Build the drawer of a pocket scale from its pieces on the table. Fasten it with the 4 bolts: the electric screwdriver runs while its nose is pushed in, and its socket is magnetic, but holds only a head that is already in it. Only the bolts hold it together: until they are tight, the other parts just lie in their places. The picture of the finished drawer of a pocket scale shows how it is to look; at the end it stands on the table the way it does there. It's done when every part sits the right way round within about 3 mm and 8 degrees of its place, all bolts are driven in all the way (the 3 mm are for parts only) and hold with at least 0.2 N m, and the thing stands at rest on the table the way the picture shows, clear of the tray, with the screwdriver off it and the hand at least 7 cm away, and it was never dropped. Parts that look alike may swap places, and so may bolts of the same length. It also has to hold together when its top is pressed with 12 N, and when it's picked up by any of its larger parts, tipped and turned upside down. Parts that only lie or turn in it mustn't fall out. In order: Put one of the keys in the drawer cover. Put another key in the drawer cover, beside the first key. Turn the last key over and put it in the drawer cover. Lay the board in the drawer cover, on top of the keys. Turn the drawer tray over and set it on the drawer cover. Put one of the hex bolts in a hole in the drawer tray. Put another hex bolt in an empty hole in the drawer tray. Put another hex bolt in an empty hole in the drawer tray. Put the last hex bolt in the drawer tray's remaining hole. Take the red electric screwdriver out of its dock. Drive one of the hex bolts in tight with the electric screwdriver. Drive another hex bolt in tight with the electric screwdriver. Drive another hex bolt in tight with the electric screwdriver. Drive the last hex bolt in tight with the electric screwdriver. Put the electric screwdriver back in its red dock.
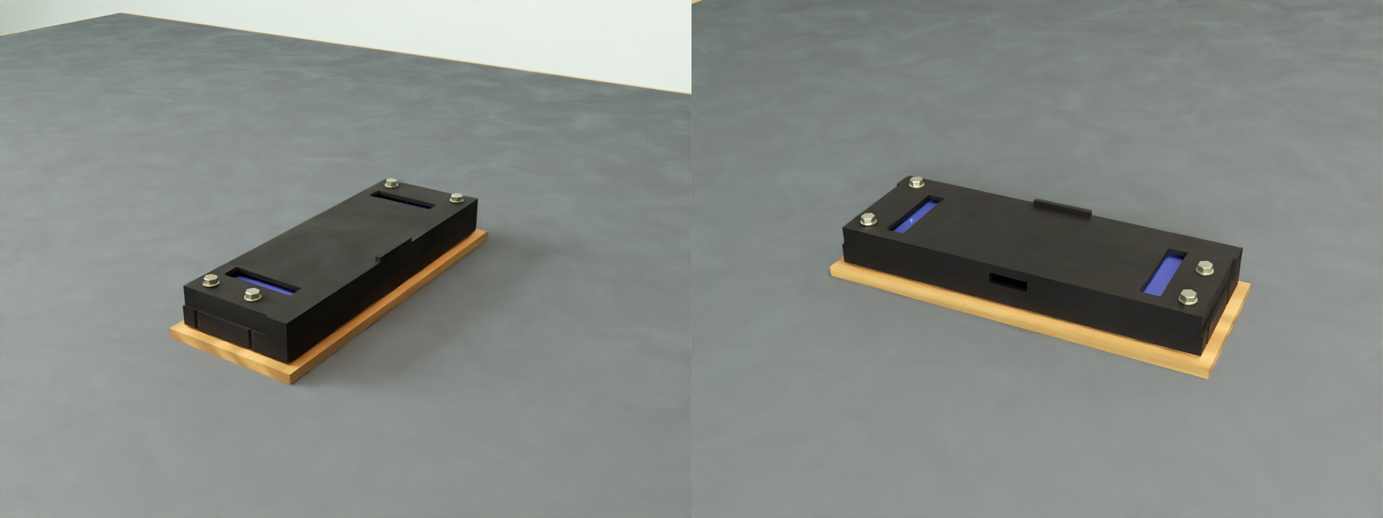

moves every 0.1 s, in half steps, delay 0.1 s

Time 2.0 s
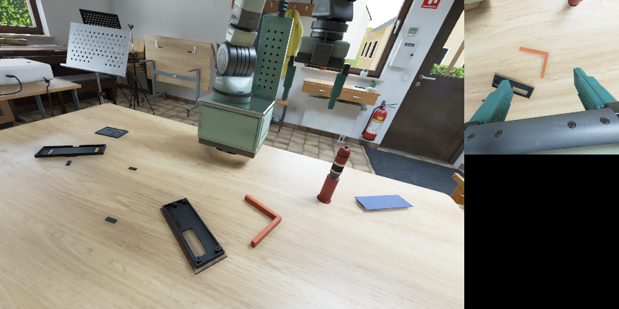C529 R545528372500600500593500464094e515431437

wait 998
R500500500500500500460
R492506498500500500460
R482514494500500500460
R464526488
R448536482500500500464
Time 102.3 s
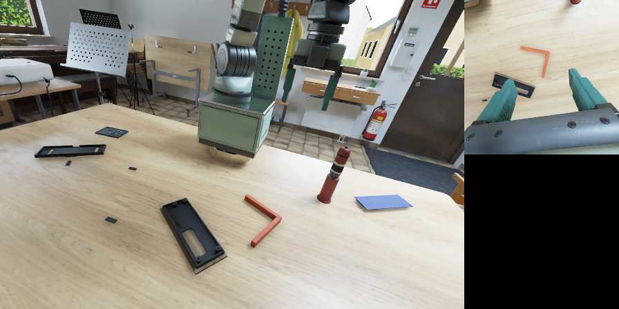C529 R543530371500600500593500464073e515431436

R432548478
R420554476500498500500
R416556476
R416556476
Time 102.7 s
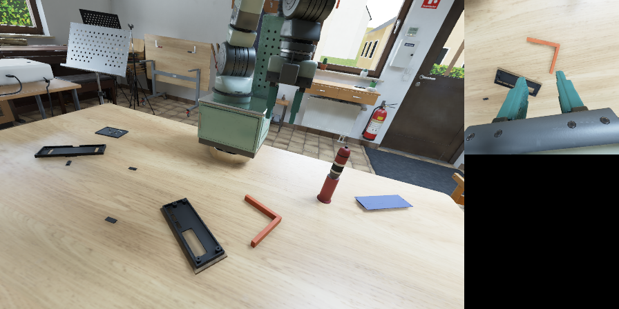C529 R528540367500600500594500465044e513432431

R418558478
R418560478
R418556478498498502500
R416554478
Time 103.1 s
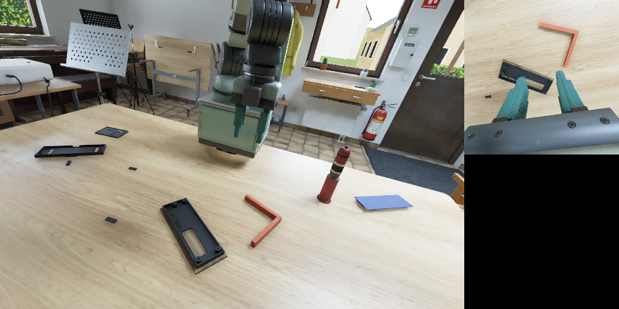C529 R511553362500600500594500465044e509436421

R416554478
R416556478
R416556480
R418556482
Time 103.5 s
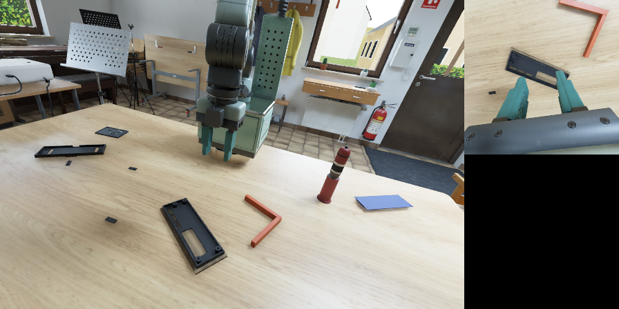C529 R493564358500600500594500466044e502442411

R414558482
R416558482500498502500
R416558482
R418558480
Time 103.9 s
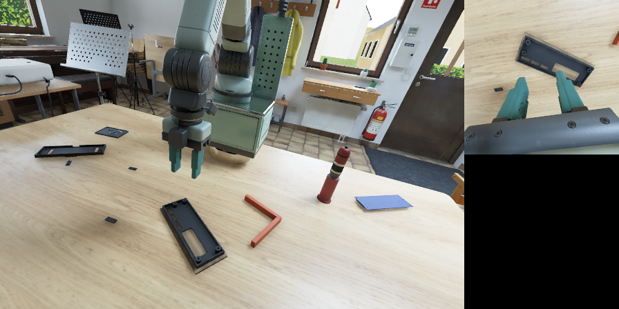C529 R476576355499600500594501467044e492450401

R416558480
R416560480498498500500
R416560480
R414560482
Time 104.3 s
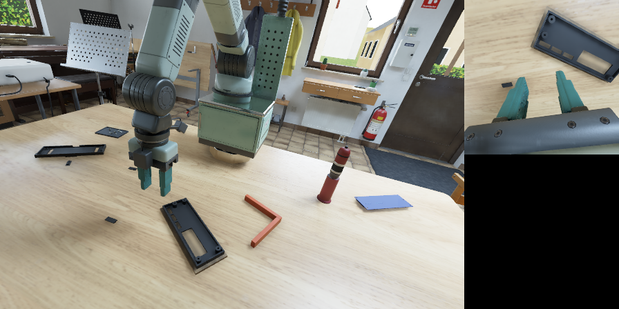C529 R458589350499600500595501468044e480461393

R416556484
R414558484
R422554484
R434544484500498502500
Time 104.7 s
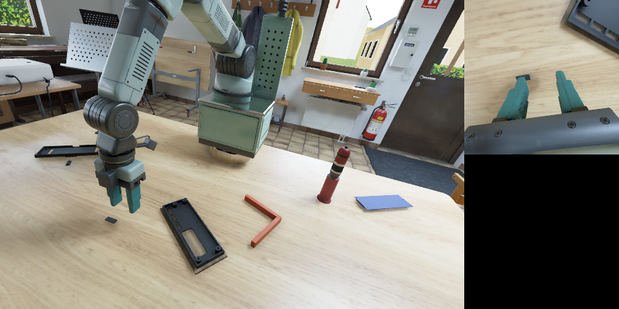C529 R440601347499600500595501468044e466475389

R450530488
R466520494
R482510496
hold
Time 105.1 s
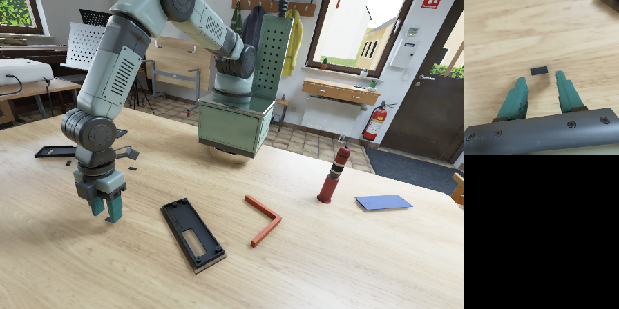C529 R431607345499600500595501468044e460484388

hold
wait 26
R500500500500500500491
R500504500
R500508500498500500500
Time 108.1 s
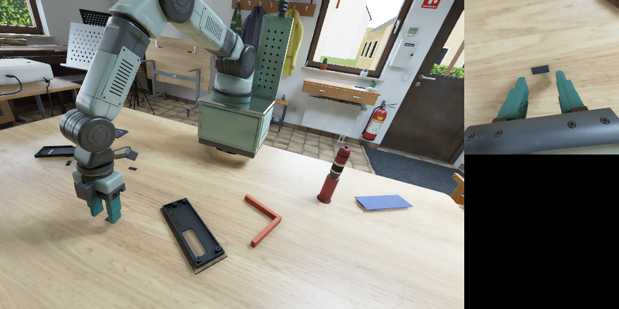C529 R431607345498600499595501468044e459484388

R498516500
R498520502
R500520502
R500518500
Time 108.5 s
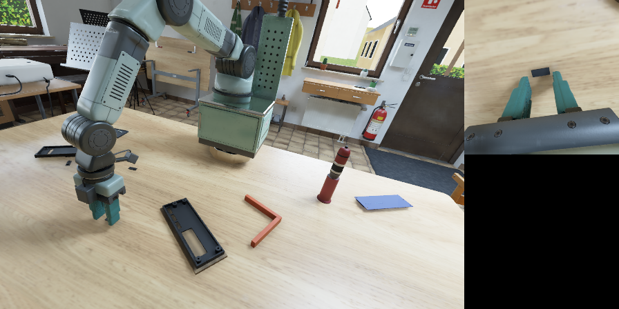C529 R430610345498600499595501468035e459486388

R500514498
R500510500
hold
R500502500
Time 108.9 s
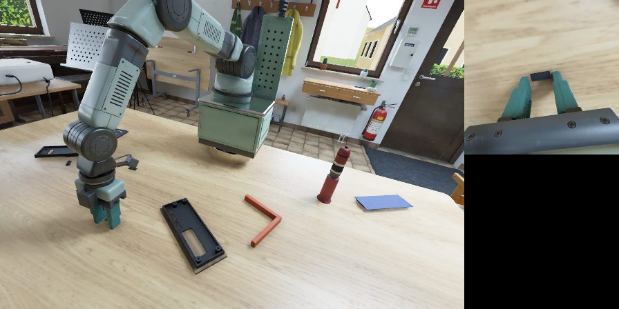C529 R431613345498600499595501468035e458489387

R500500500500502498490
hold
R500500500500500500500
hold
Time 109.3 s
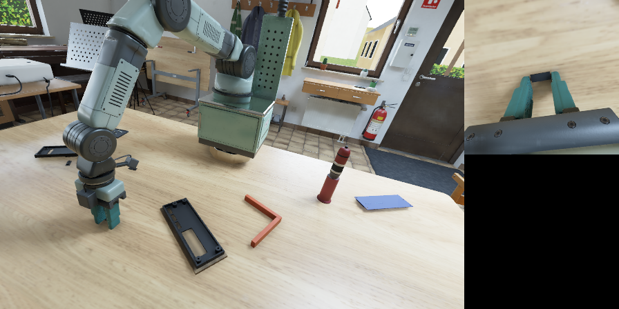C529 R430613345499600499595500468028e458489387

hold
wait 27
R500496500
R498490500
R500478500
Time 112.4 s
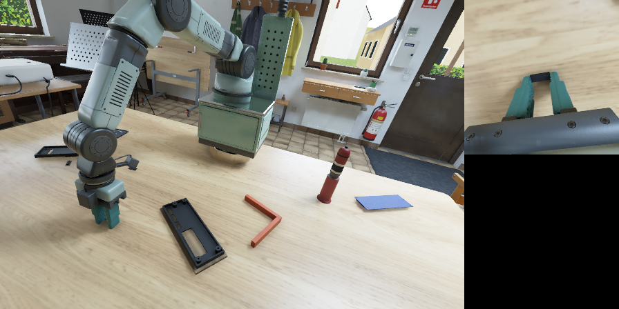C529 R431612345499600499595501468028e458489387

R502466500
R506458500500494500500
R508456500500484500500
R516458500500472500500
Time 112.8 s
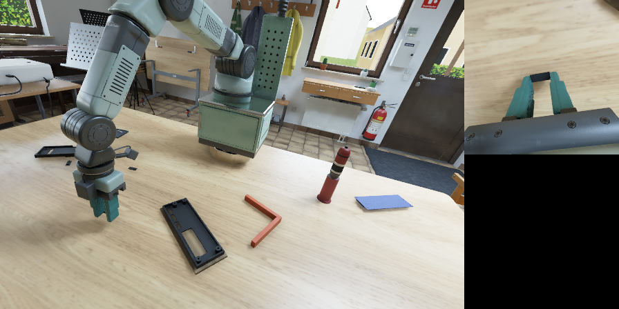C529 R431605345499600498596501471028e459484389

R524466500500460500500
R532474500500450500500
R534480502502444500500
R536484502502442498500
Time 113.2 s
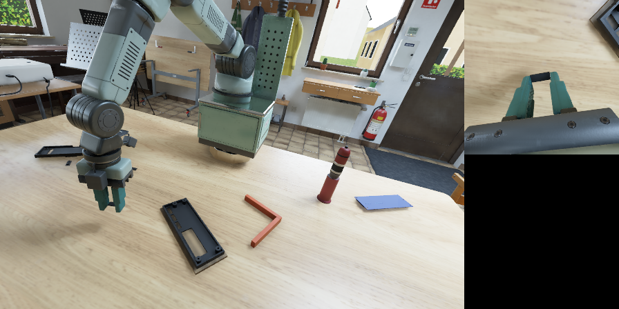C529 R436599345499600498600501501028e460477391

R536488502502440498500
R536490502500440500500
R538490500500442500500
R538492502500442500500
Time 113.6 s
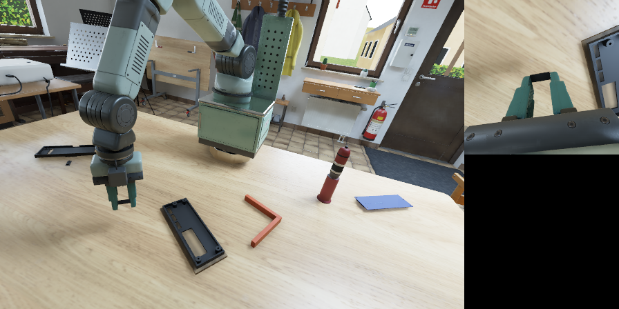C529 R444596345500600499590500543028e460474394

R536494502500442500500
R538496502500440500500
R538498502502440500500
R540500502502440500500
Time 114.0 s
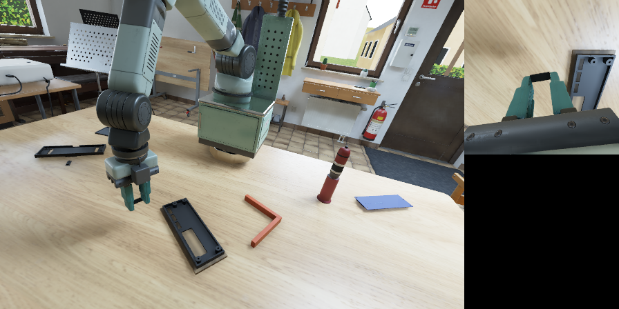C529 R452595345500600499565501576028e461471395

R540502500500442500500
R538502500500442500500
R536504502500442500500
R536506502500442500500
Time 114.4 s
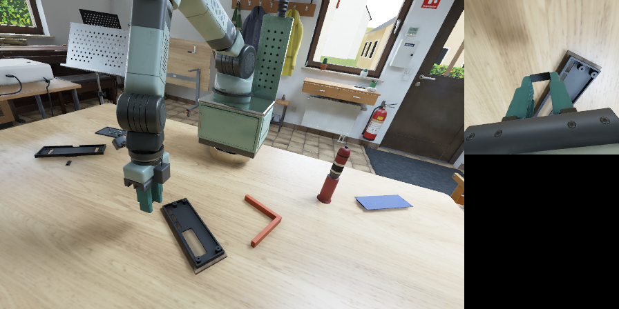C529 R460595345500600500527500596028e461471394

R538508502500440500500
R538510500500440500500
R536512502500442500500
R538516502500442500500
